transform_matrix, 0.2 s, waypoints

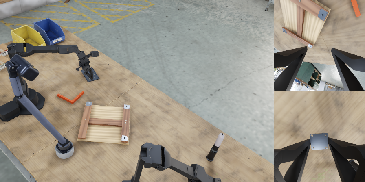R 292 -665 74, 15 28 -95, 63 71 31, 37. L 386 205 224, 18 -47 -86, 47 81 -35, 54. Camera -453 -778 1339, 59 43 -69, 66 -74 10
right matrix: -0.763 0.627 0.154 0.292 0.642 0.712 0.282 -0.665 0.067 0.315 -0.947 0.074; gripper: 0.037
left matrix: -0.864 0.471 0.177 0.386 0.345 0.811 -0.472 0.205 -0.365 -0.347 -0.864 0.224; gripper: 0.054

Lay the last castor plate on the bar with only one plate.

right matrix: -0.791 0.584 0.182 0.325 0.603 0.696 0.391 -0.629 0.101 0.419 -0.902 0.075; gripper: 0.027
left matrix: -0.845 0.503 0.181 0.388 0.331 0.759 -0.561 0.159 -0.419 -0.414 -0.808 0.235
